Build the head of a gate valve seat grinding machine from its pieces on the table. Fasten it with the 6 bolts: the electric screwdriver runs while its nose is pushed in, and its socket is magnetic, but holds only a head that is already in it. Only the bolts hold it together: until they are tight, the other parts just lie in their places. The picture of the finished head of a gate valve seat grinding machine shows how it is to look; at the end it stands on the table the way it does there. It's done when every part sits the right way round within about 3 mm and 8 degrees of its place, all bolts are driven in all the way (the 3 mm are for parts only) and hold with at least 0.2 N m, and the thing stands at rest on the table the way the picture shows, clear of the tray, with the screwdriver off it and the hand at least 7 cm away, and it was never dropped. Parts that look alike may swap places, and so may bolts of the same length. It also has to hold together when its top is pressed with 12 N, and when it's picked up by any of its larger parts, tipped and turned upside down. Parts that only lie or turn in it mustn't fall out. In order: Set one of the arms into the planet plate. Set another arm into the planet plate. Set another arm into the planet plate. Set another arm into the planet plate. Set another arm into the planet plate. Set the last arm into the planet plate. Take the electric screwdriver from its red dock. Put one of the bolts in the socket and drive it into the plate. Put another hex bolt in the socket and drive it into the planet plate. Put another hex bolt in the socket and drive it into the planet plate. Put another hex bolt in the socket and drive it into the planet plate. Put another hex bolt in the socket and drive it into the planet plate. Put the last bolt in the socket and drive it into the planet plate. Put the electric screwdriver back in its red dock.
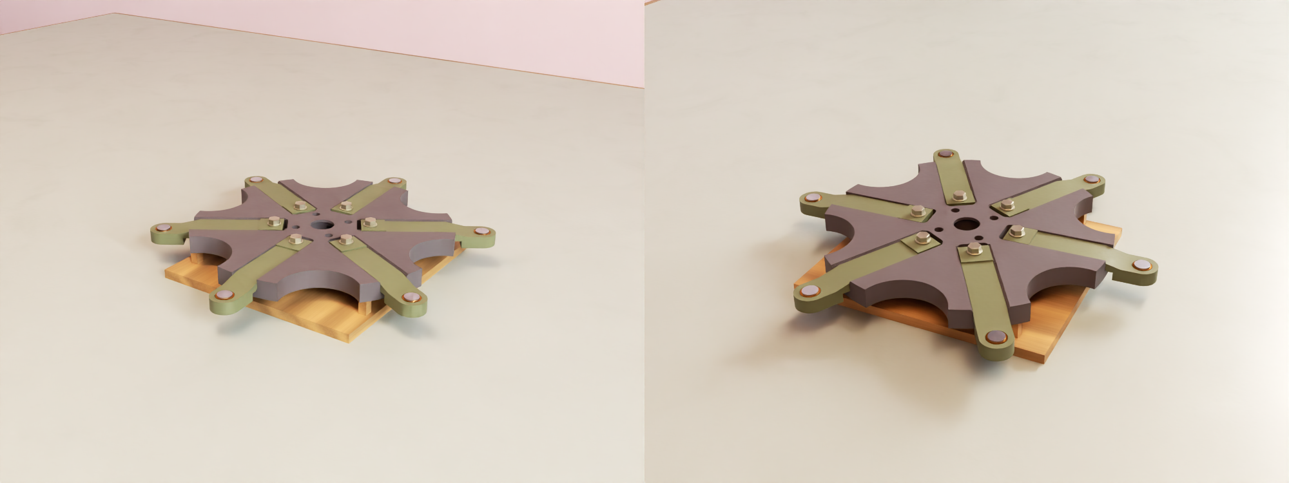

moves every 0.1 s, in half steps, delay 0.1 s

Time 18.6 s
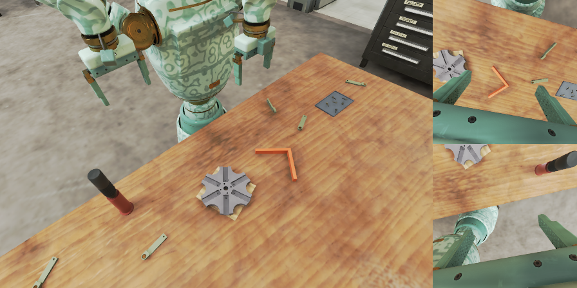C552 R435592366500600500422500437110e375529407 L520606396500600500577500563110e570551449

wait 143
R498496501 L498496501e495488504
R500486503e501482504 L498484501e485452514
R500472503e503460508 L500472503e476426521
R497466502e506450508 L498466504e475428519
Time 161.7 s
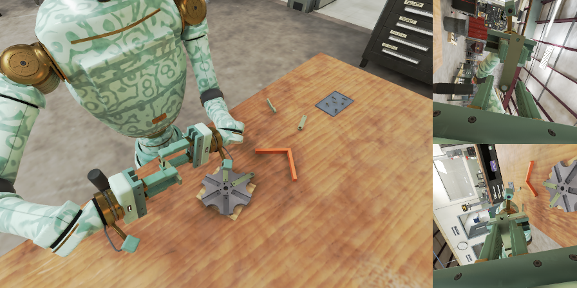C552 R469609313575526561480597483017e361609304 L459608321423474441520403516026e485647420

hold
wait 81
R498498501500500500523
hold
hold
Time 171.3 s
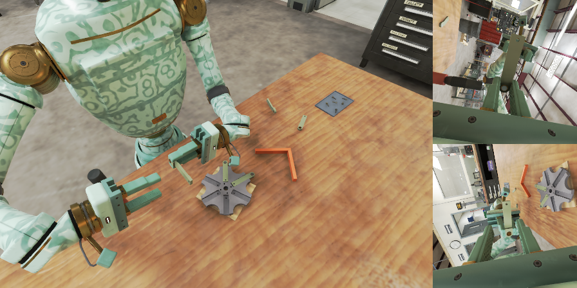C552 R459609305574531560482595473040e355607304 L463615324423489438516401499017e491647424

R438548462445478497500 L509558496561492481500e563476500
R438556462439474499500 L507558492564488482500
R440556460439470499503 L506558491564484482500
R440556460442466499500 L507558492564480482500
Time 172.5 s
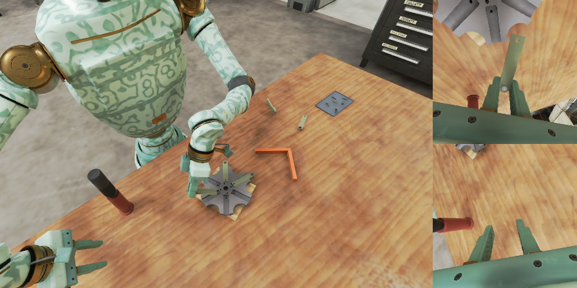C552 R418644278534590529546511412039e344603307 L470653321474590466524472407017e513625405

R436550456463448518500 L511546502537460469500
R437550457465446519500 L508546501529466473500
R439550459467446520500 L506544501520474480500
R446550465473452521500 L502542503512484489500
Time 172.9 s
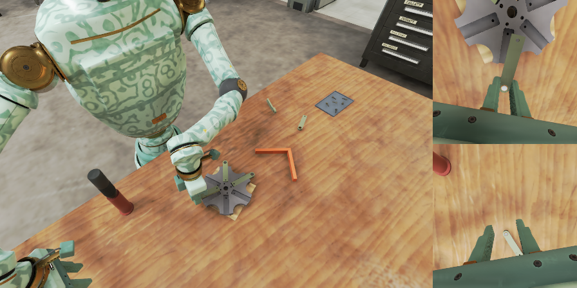C552 R404655268513598513577498436039e343605308 L473664321501599487545488412017e505619393

R457552473479462519500 L500540503506494495500
R471550482486474511500 L498530501
R484546489492486506500 L500518500
R495534496 L500508500
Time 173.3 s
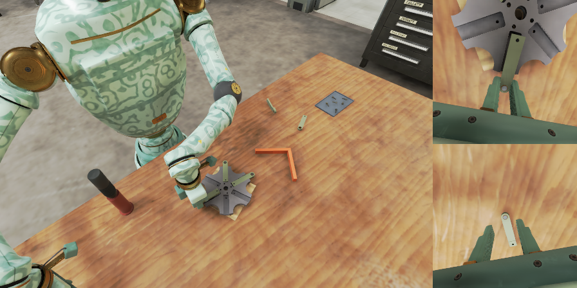C552 R396666263501600502591500458039e342609311 L473672321505600492549490413017e500620391

R500522500
R501512502
hold
hold
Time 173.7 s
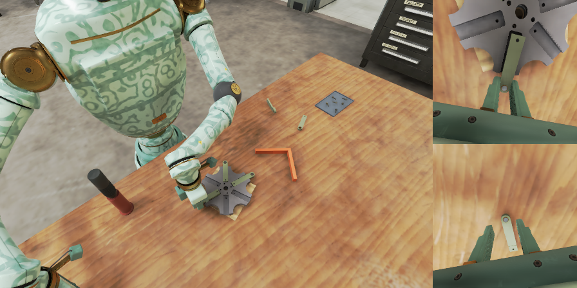C552 R396671262500600501591500458039e343611311 L473672321505599491549490413017e500620392

hold
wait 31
R500504500 L500502503497498500500
R502514499500498500500 L500504503
R502524499 L501506502498500501500
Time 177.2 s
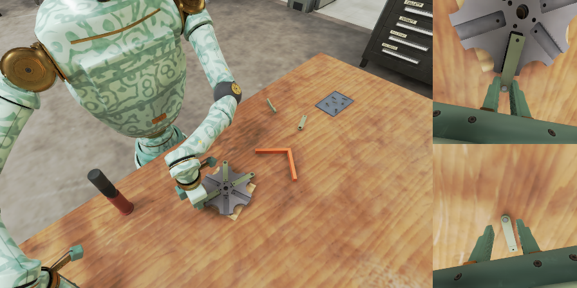C552 R396672262500600501591500458039e343612311 L473673321505599490549489414017e500620392

R500528500 L500506500
R501526502
R500520503499500498500 L497500502
R500510503 L498502504501500502500
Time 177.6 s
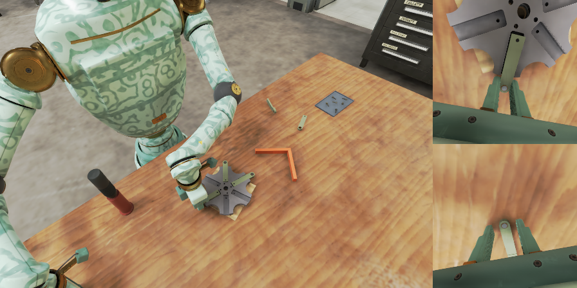C552 R396677262500600501591500459039e345614312 L473674321505599490549489414017e500621392

R500502500 L500502503505500504500
L500502503509500506500
R500498500500500500461 L498502501511500504500
L498500501509500506500
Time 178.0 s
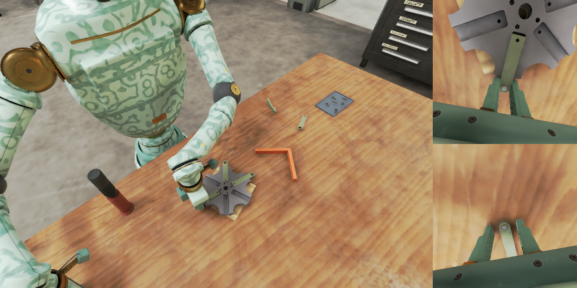C552 R396678262501600501591500459039e345615313 L473675322502600495549495413017e499621392

L498498501505500504500
hold
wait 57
R500496503 L500500500
R501488502 L501502502503500500500
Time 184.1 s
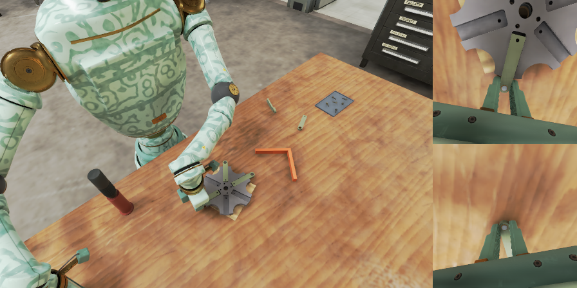C552 R396678262501600501591500459017e345615313 L473675322500600498549499413017e498620390

R501474502500498500500 L501502502
R509456506502496499500 L500502500
R518444511506494495500
R536438521512488489500
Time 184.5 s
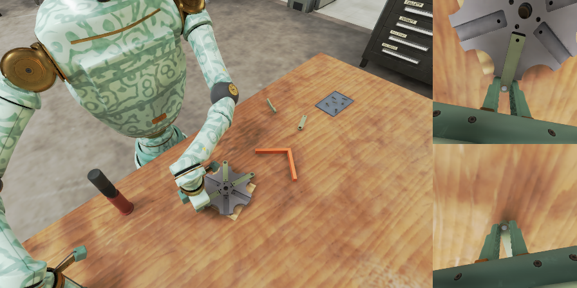C552 R397673262501600501592499460017e344613312 L473675322500600500549500413017e497619390

R554438532518480484500 L501500502498498501514
R569442541521476479500
R582446548525472473500
R586448550525470471500
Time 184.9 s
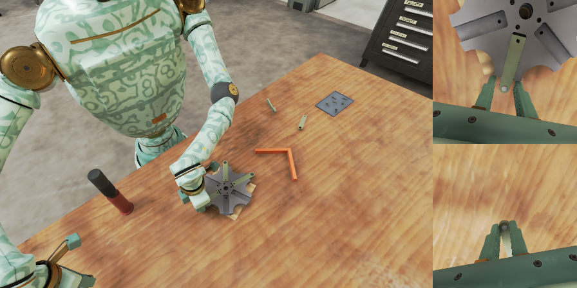C552 R408660269511598513596493472017e347609309 L473675322500600499550500413031e498620390

R586448550524470469500 L498496501
R587446552522472466500 L498488501
R587444552521472464500 L497476500498502501500
R587442549519474463500 L494460499496504501500
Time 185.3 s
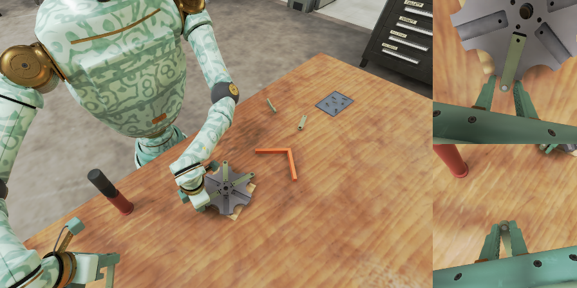C552 R426649280527590534596474491017e355610306 L473674322500600499550499413031e498619390

R587444549519476463500 L488452497491508504500
R583448550518478464500e553522500 L477450493482516509500
R575454549515480466500 L463454488470524513500
R561466544509486473500 L451464485461532515500
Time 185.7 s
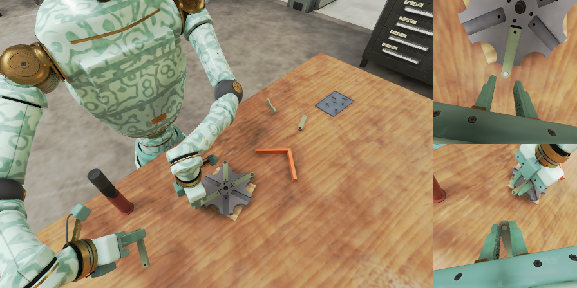C552 R445638290541574553586450503017e366613304 L470665320496600491544494410031e502618391

R546476541505490481500 L441470482455538517500
R527488529504494489500 L437472480449538516500
R513496518 L440470480447536513500
R504500509 L440470480443534508500
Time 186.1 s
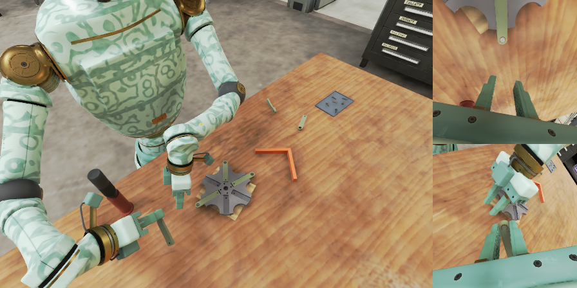C552 R455632299547564561577437507017e372617306 L458658316479590463522467408031e504626398

L440468480442532506500
L443468481445528504500
R500498500 L447470480448524501500
L453476478458518501500
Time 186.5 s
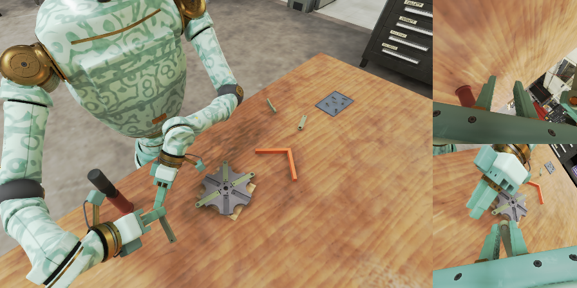C552 R456633300547564561577437507017e373617306 L445651312463568437504433426031e502633406

L463480478471510502500
L475488481483506500500
L486496488
L494498495
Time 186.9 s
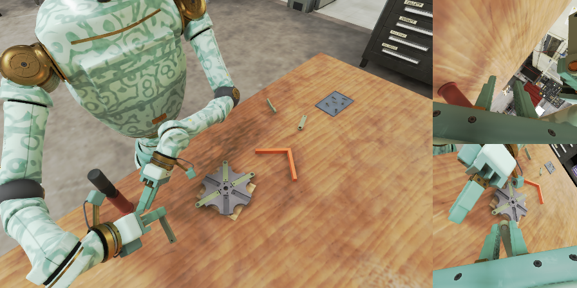C552 R456633300547564561577437507017e373617306 L437647307457553427497418443031e499635406

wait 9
L500498500
hold
hold
hold
hold
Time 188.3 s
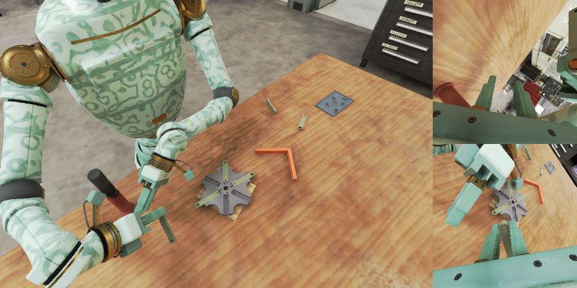C552 R456633300547564561577437507017e373617306 L437647306456552427497418443031e499635406

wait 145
L500500503
R496498495500502500500 L504500509
R493496488501504502500 L509502516
R494500482504510512500 L513502523
R500504483507516522500 L515504529
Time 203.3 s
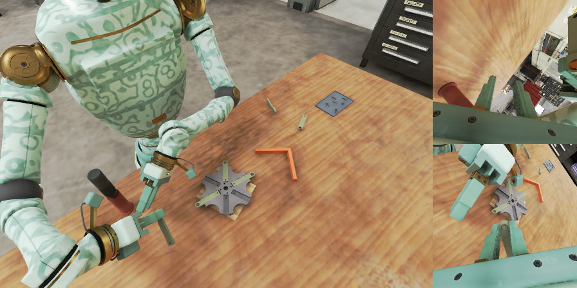C552 R455632298547564560579438504017e372617306 L438647308456552427497418443031e500635407

R508510491511526532500 L513504528
R516514498513536540500 L511502522
R521518504514542545500 L507500512
R524520509515546546500
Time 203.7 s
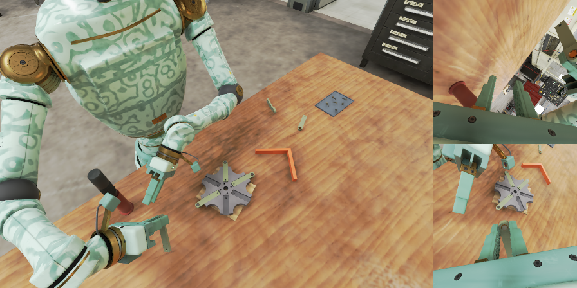C552 R457635296542571556590462481017e374613303 L441648313456552427497418443031e503637412

R527520509513548548500 L498500501
R527518509512550546500
R528518511511552544500
R528518511511552544500
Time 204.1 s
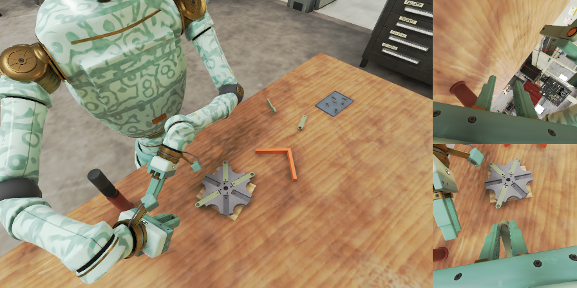C552 R463640298535579550584497446017e379609301 L441648314456552427497418443031e504637413

R527520509510554543500
R527520509507556542500
R526518511506556541500
R528516511505556539500
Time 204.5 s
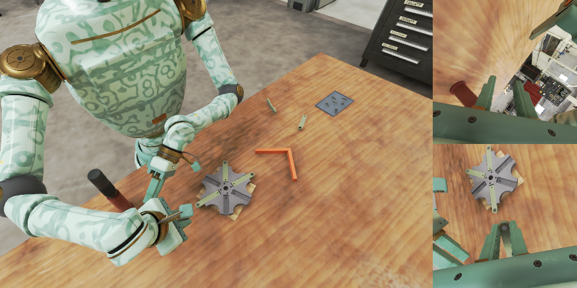C552 R470644300527586543551525418017e386605300 L441648314456552427497418443031e504637413

R527518509503558538500
R527518509502560536500
R527520509501560534500
R527518509498560534500
